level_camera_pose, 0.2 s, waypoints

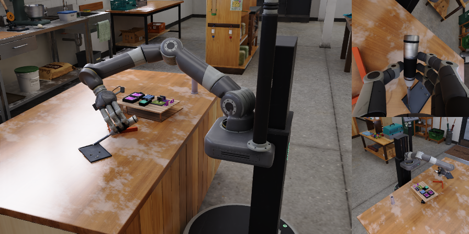R -258 664 1468, 53 73 -43, -6 -48 -88, 28, tips 0 -27 176, 30 24 178, 0 24 177, -30 24 177. Base. Camera 751, -1 39 92, 100 2 0
R435666617553573457494452412028t500500500i500500500m500500500r500500500 B500500500

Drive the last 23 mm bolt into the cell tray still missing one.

R435666617553573457494452412013t500527489i500484495m500487496r500484494
